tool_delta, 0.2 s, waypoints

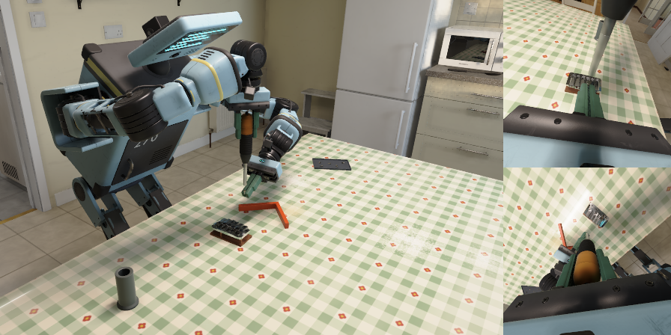R -4 373 1044, 0 100 1, -95 0 -30, 34. L 2 561 1058, -47 47 -75, -85 0 53, 2. Base. Camera 1429, 1 41 91, 100 -3 0

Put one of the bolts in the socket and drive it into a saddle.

R500499498500500500466 L500500500500500500499 B500500500
